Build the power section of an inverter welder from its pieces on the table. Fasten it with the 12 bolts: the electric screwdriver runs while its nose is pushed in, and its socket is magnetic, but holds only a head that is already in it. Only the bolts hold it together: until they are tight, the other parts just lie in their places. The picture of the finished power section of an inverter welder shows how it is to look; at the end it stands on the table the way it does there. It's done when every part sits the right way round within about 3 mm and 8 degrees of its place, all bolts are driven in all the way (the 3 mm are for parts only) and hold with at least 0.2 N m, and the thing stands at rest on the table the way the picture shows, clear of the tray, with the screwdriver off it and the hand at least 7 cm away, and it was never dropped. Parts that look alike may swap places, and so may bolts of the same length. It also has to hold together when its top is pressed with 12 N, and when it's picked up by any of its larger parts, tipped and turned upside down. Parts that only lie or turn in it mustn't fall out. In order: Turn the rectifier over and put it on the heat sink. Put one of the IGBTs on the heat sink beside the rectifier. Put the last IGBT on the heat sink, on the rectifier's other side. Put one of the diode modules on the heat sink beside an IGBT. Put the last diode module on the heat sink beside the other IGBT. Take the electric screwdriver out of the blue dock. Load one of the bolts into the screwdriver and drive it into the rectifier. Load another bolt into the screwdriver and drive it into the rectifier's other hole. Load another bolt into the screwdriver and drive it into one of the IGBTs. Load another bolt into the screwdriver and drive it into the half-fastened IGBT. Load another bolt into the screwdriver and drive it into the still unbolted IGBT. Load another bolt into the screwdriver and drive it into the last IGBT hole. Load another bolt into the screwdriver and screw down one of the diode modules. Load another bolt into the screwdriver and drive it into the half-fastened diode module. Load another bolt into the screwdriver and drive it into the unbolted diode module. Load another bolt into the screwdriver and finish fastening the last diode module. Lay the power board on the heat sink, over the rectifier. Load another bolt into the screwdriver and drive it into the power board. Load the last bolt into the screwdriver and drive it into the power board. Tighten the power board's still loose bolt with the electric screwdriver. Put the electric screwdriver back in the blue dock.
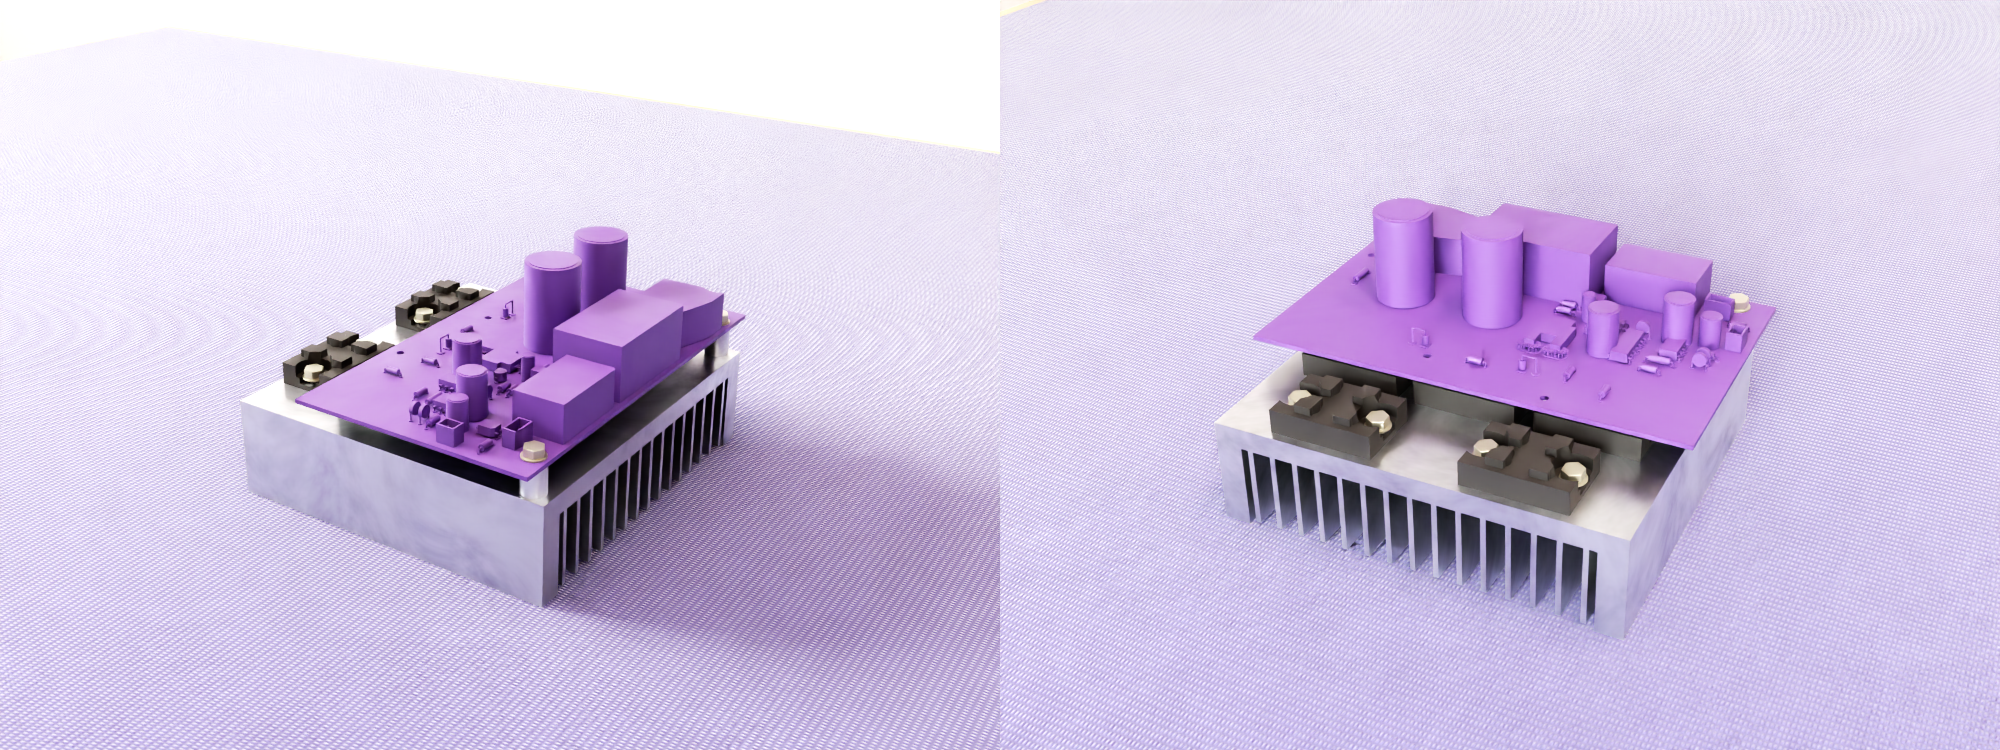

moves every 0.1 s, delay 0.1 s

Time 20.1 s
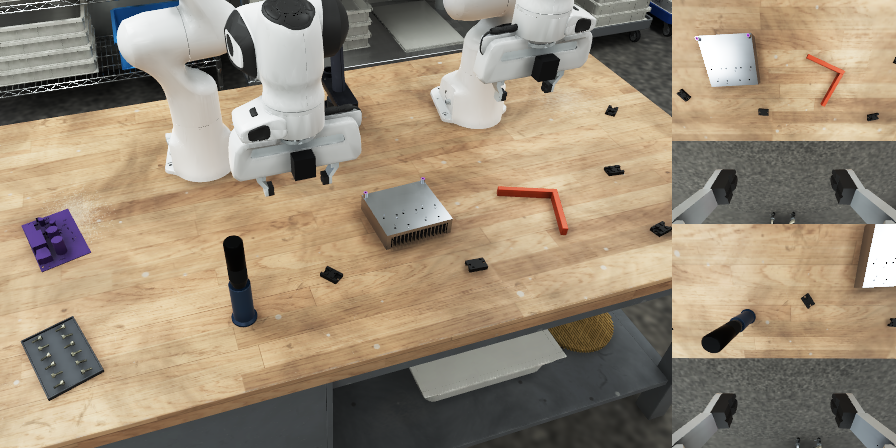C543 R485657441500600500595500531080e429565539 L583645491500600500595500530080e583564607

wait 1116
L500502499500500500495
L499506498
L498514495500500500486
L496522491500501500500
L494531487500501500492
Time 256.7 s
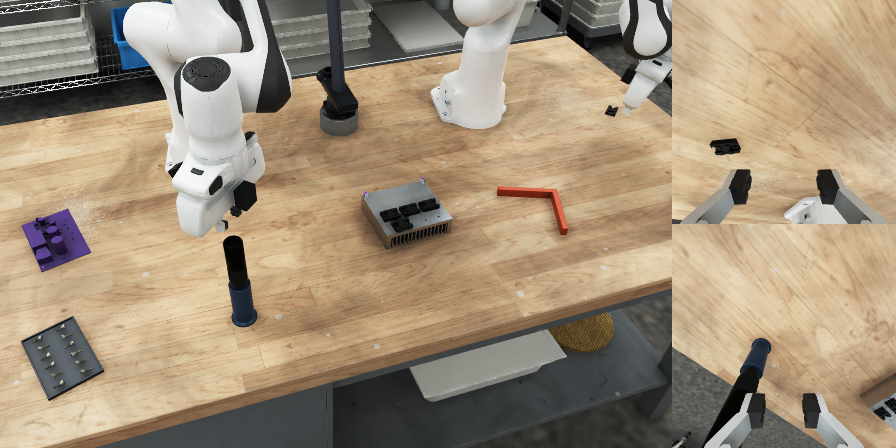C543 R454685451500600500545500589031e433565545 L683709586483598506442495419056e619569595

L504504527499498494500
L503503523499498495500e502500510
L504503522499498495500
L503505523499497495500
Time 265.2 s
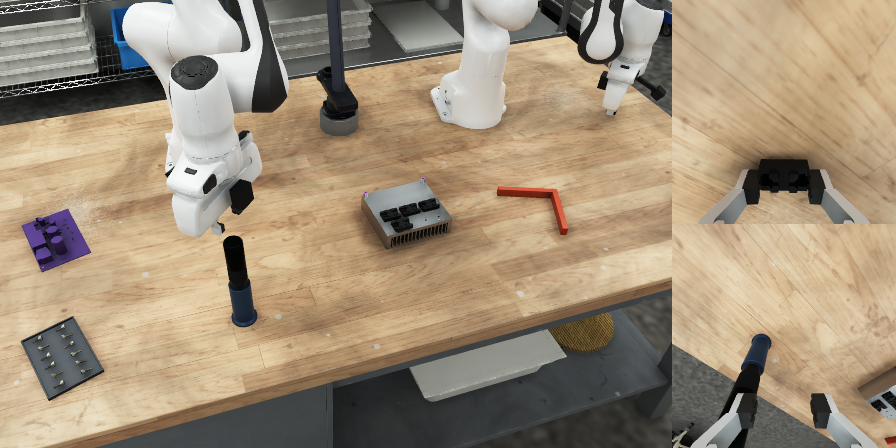C543 R453684450511599496545499589045e432565546 L685725608500600499449499414038e635576616

R496495492490499477500 L500483490500489500500
R495495491489499474500 L501483484500483501500
R495496492488499472500 L501486479500477502500
R496496492487499471500 L500488474500472502500
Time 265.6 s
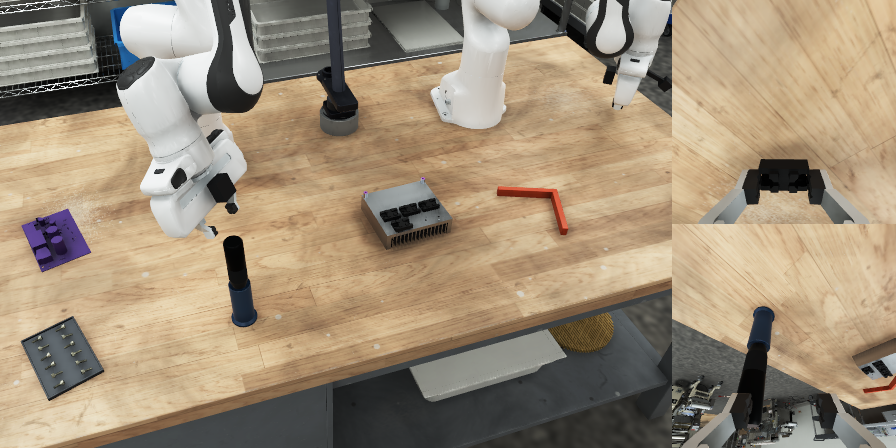C543 R451682447545587482542497591054e428564545 L685718602499600499471499404038e628572612

R496495490487499471500 L499490470500469502500
R496494490487499471505 L498490467499468502500
R495493490487499470500 L497491464498468504500
R494493490487499470500 L496491461498468505500
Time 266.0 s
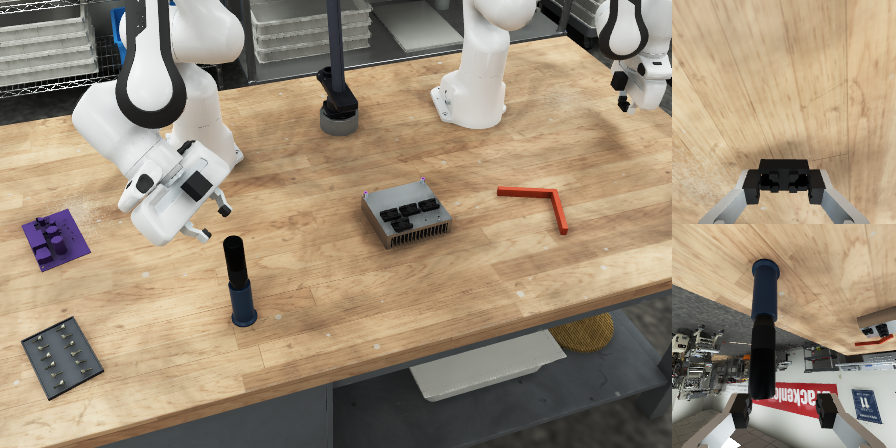C543 R450680443576557469539498592059e423565538 L685714589496600497518497402038e624570605

R493493491487499470497 L494490461499468506500
R494495492487500471500 L491489460498468507500
R494500493488500474500 L487488458497469509500
R495507494491499479500 L482488456497470511500
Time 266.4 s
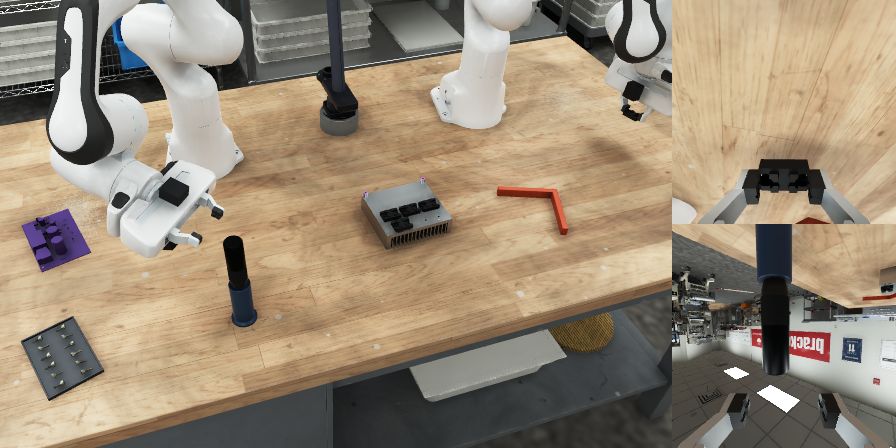C543 R448678439591518462539500592056e415569523 L681710572489599490562499421038e620569600

R496516496494499484500e476522458 L479488456497471513500
R498523498496499489500 L478489457497473514500
R499530500 L476489458496476516500
R500531501499500497500 L473488459495479517500
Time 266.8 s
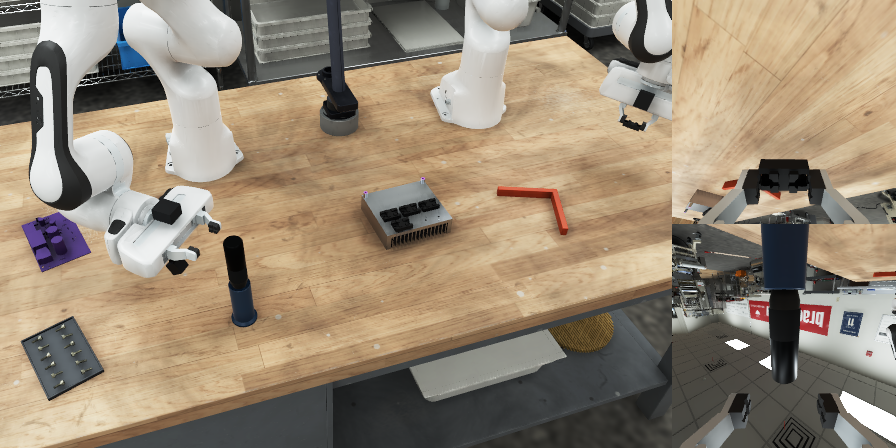C543 R446687438593501462538500593056e407578507 L672705554475595480587512452038e616568596

R500528502 L471487461494481519500
R500522501 L468488462492483521500
R501514500 L466488463491486523500
R501508499 L466487464489489523500
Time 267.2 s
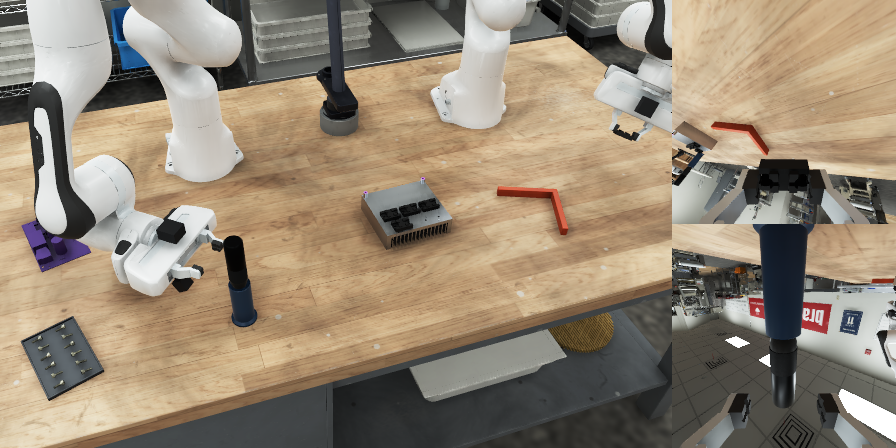C543 R446697438593500462538500593056e403584499 L658700537457582463590535473038e614567594

L468486464488491524500
L472486466487494523500
R500500501 L477488471487496520500e521507503
L483491478489497515500
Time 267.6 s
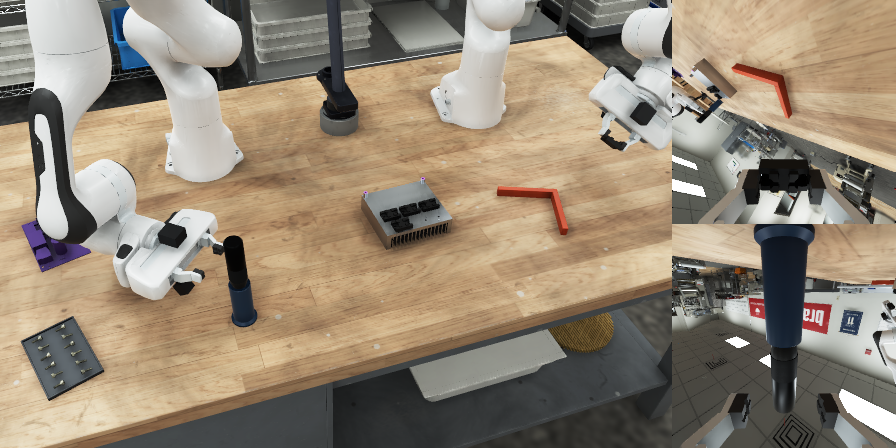C543 R446697438593500462538500593056e403585499 L646695523439558446578557474038e619569594

L490494484492498510500
L495497491495500506500
hold
L500500500
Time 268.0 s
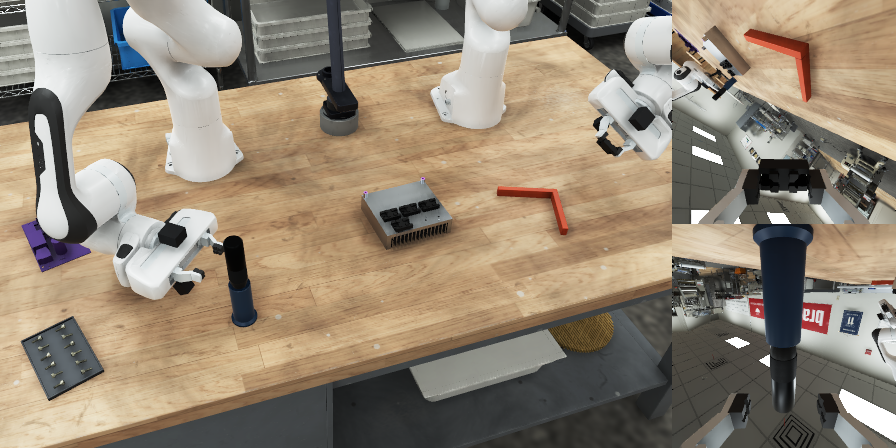C543 R446697438593500462538500593056e403585499 L643693519434547441572563470038e624571594

L501500500500499500500
hold
hold
hold
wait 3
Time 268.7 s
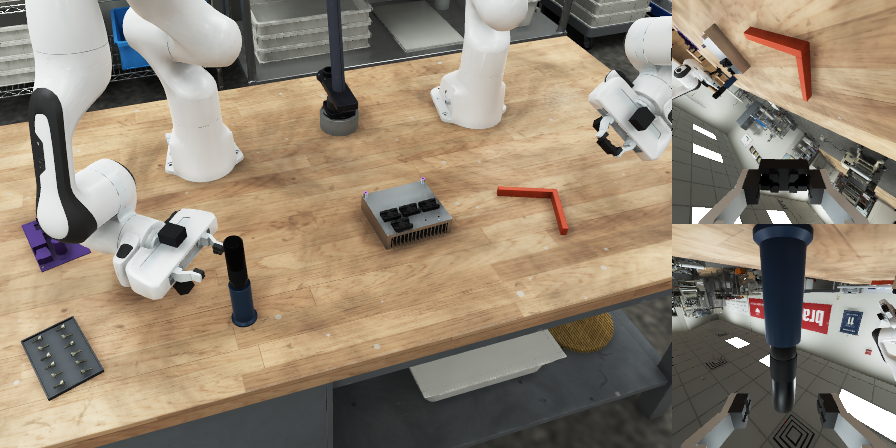C543 R446697438593500462538500593056e403585499 L643693519435547441572563471038e624571594

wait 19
L498500500499500499500
L496501499498502497500
L492502497495504494500
L488502496493507490500
L483502495490510486500
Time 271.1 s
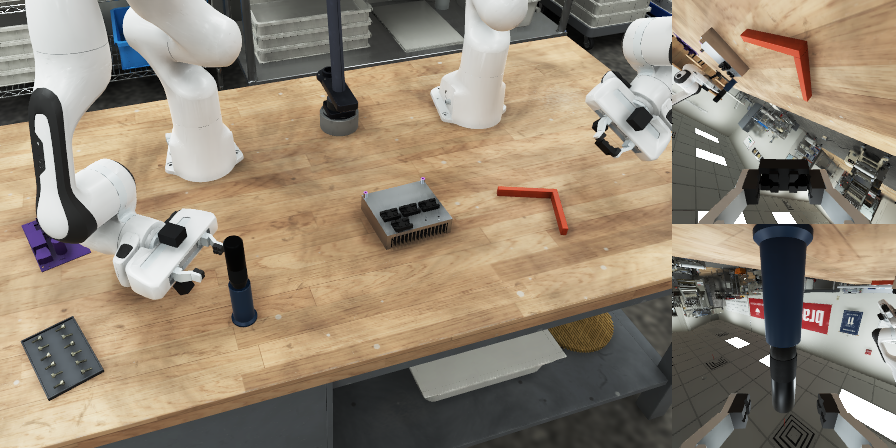C543 R446697438593500462538500593056e403585499 L641693518435548441574557464038e622570593

L479503493487513482500
L474504492485515480500
L472503492484517479500
L471503492484518478500
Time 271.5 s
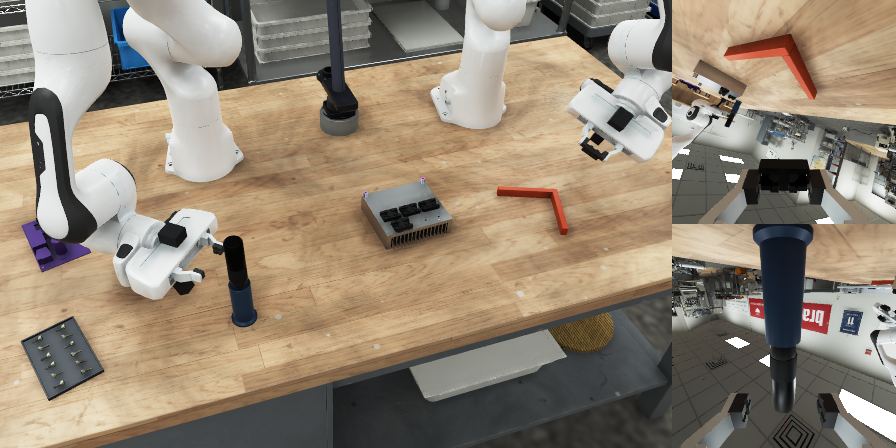C543 R446697438593500462538500593056e403585499 L632695515437554444576526441038e615568590

L471504491485518478500
L470505491486519478500
L470506491486520477500
L468506491487520477500
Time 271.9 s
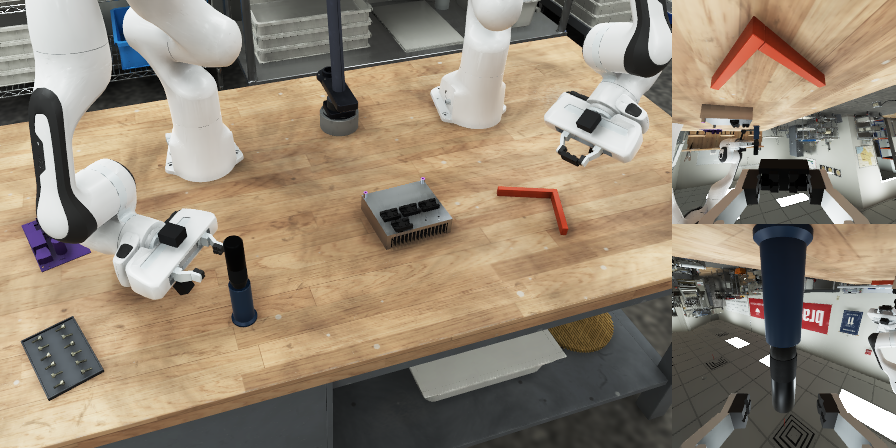C543 R446697438593500462538500593056e403585499 L619696511441562448559488420038e606567588

L468505490488520478500
L468505490490521478500
L467505491491522478500
L465505491492523478500
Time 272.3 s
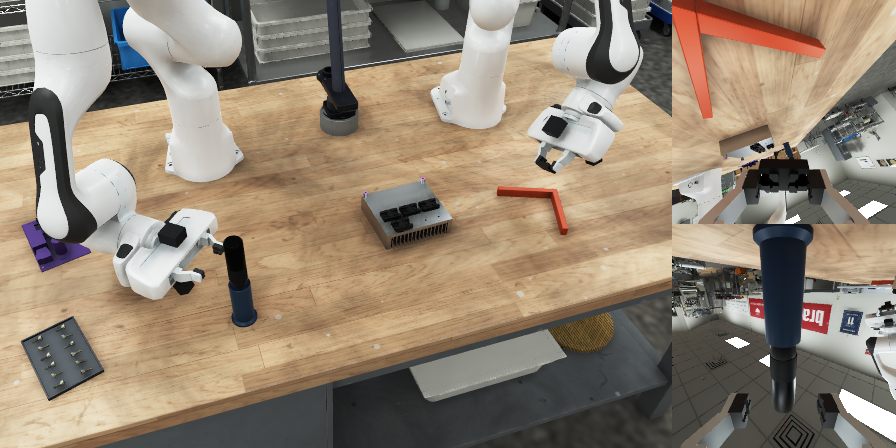C543 R446697438593500462538500593056e403585499 L606699507448572453523459412038e598566586

L464506490493523479500
L463506489495524479500
L463506488496524479500e514505486
L463506488498524480500
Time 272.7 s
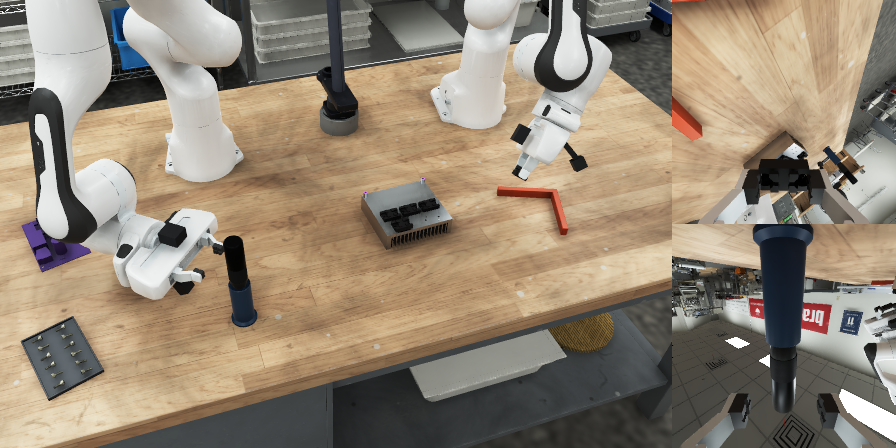C543 R446697438593500462538500593056e403585499 L593701503456581462484451414038e597567584

L463507490500523481500
L463506489500522482500
L466506490501520484500
L469506490502518487500
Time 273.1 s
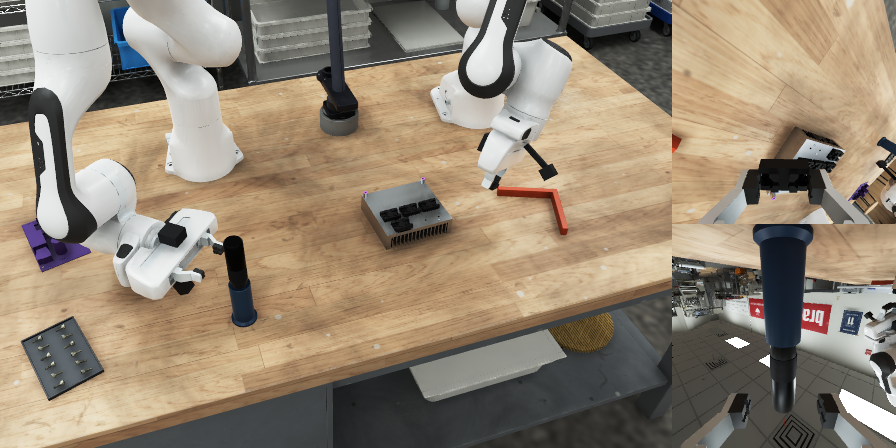C543 R446697438593500462538500593056e403585499 L576704498471593476440463430038e598570575

L470505491503517488500
L469505491505517488500
L470505492506516487500
L471507492506516487500
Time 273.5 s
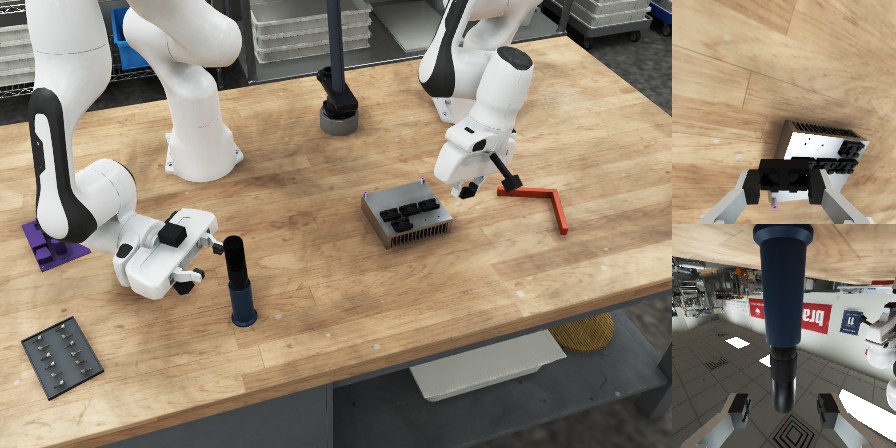C543 R446697438592500462538500592056e403585499 L563706495484598488418480446038e590572570

L472510492507515488500
L477513493506512490500
L485512496505508493500
L492510498503505497500
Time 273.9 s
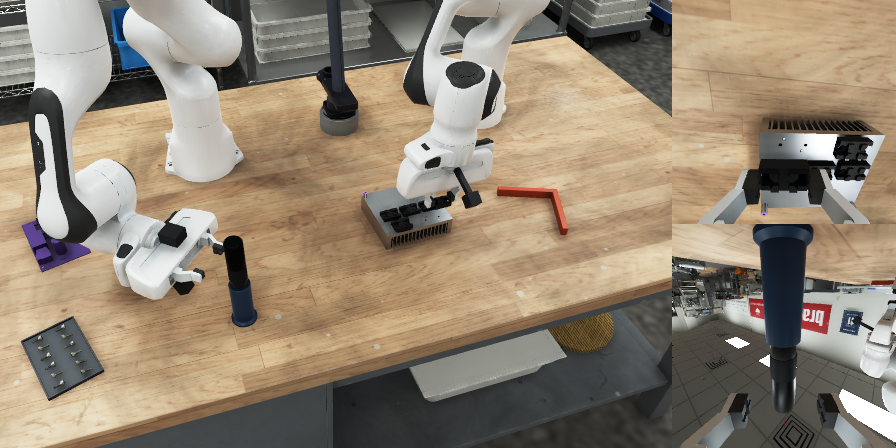C543 R446697438593500462538500593056e403585499 L553710492498600498408497461038e586575565

L496508499501502499500
L499505500
hold
hold
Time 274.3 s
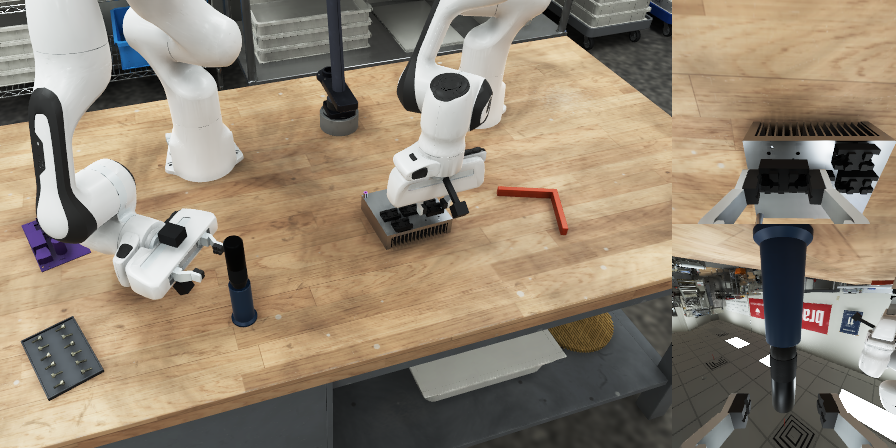C543 R446697438593500462538500593056e403585499 L550713491501600501406501465038e584577561

hold
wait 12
L500501500
L500503500
L500505500
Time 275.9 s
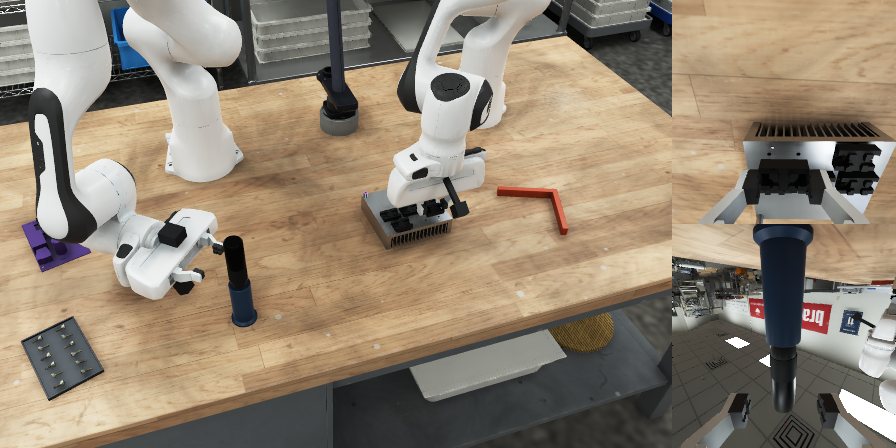C543 R446697438593500462538500593056e403585499 L550714491501600501406501465038e584578561

L499508500
L499508499499500499500
L500508500
L500505500
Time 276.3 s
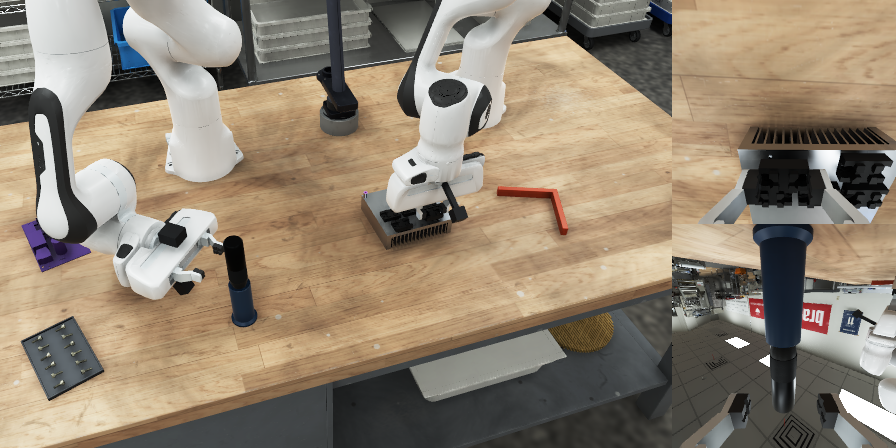C543 R446697438593500462538500593056e403585499 L550717491501600500406501465038e583579558

L500504500
L500502500
L501502500
L501503500
hold
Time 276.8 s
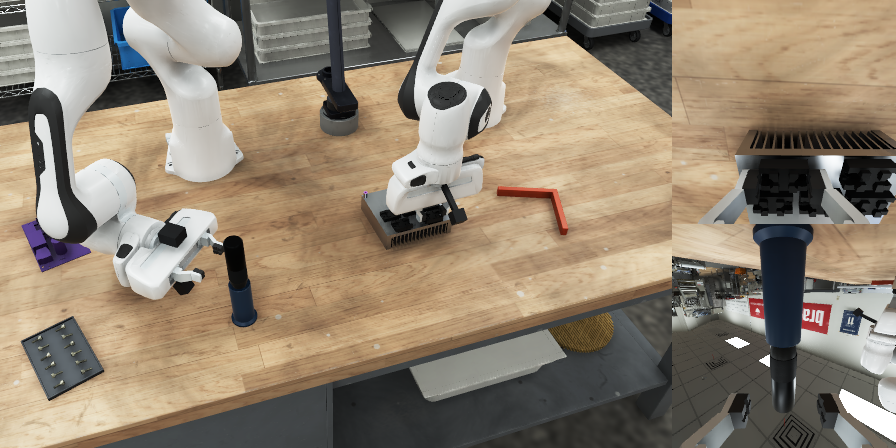C543 R446697438593500462538500593056e403585499 L550718491501600500406501465038e583580558

L500503500
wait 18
L499501500
L499499500
L499498499
L500498499
L501499500
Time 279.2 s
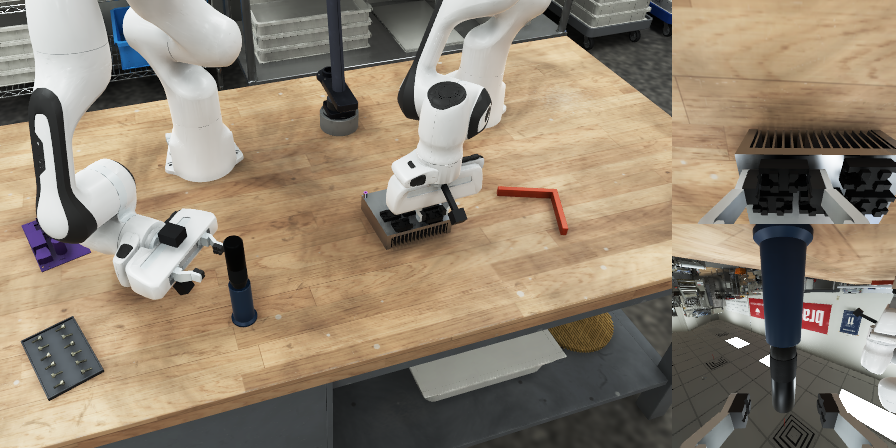C543 R446697438593500462538500593056e403585499 L550717491501600500406501465038e583580558

hold
L500501500
L500503500
L500503500
